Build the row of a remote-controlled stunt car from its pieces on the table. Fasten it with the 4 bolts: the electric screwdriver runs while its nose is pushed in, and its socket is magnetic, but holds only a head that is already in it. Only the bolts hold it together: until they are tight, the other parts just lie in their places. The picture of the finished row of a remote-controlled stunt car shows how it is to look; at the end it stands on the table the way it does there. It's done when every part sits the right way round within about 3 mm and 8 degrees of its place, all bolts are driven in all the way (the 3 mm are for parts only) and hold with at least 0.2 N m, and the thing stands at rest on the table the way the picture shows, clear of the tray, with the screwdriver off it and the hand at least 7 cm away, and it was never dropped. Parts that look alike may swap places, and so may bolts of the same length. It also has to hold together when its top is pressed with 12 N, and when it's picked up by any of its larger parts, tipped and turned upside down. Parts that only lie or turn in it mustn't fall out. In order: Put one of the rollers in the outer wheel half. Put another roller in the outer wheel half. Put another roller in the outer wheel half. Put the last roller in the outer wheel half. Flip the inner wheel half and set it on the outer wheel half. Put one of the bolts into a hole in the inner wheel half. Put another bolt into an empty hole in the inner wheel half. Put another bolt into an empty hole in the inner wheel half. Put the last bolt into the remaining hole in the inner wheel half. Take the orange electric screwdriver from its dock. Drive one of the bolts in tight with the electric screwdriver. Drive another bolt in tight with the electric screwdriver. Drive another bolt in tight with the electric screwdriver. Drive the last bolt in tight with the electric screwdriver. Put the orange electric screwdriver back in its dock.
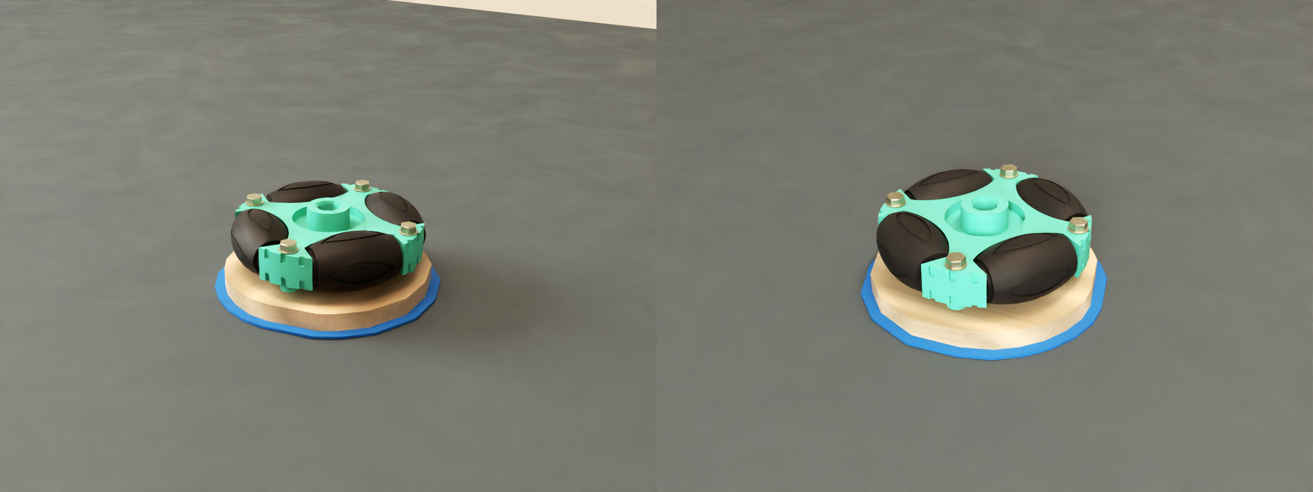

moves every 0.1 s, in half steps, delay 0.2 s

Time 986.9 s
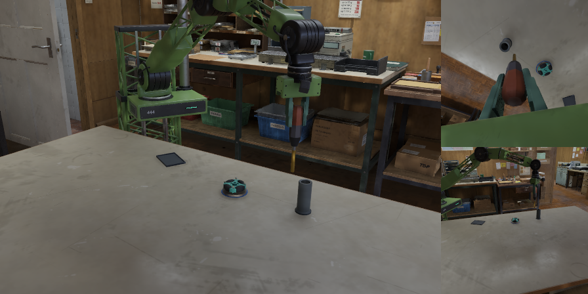C521 R546593527500600499405500469031e489497624

R418526558501478502500
R425532554501480502500
R438530543501482502500
R453528531500486500500
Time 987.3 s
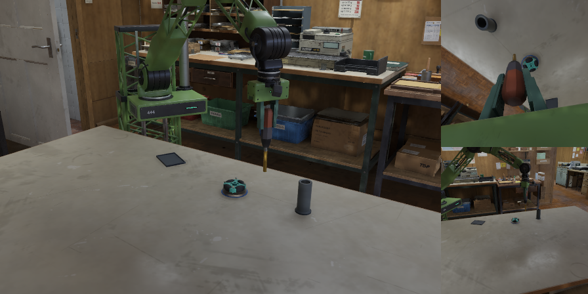C521 R528599539501600499412500453031e479482631

R472524520500492500500
R486522511
R496520505503498501500
R499510503
